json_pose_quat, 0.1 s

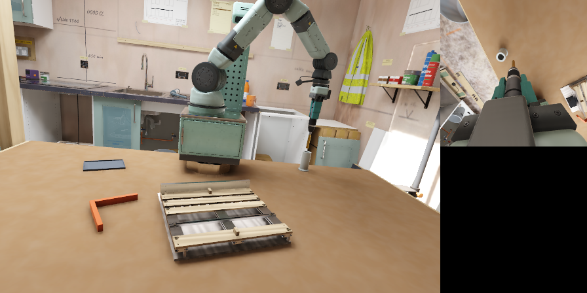R -16 435 1029, 1 0 -100, 99 -13 1, 30. Camera 1062 -43 1160, -96 8 -27, 5 99 11
{"arm": {"position": [-0.016, 0.435, 1.029], "rotation": [0.002, 0.752, 0.659, 0.003], "gripper": 0.030}}

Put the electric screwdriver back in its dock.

{"arm": {"position": [-0.050, 0.456, 1.013], "rotation": [0.000, 0.752, 0.659, 0.002], "gripper": 0.000}}
